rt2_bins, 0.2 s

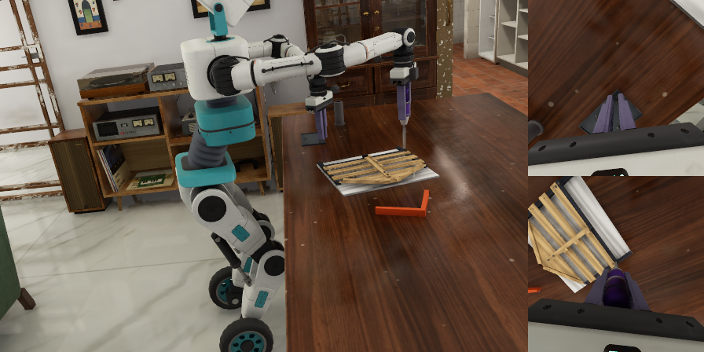R 626 -234 151, 0 -1 -100, 70 71 -1, 35. L 419 60 32, 0 0 -100, -76 -65 0, 12. Base. Camera -128 -1794 663, 14 92 -37, 97 -20 -13

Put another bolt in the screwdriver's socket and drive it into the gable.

0 127 128 127 128 128 128 254 128 128 128 128 128 128 233 128 128 128
